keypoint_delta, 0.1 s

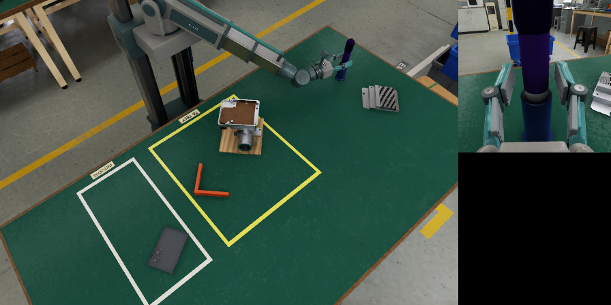R 471 1075 1183, 91 -8 40, 40 -1 -92, 48. Base. Camera 1185, -4 84 55, 100 5 0

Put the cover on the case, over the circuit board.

R490501495500500501500500501
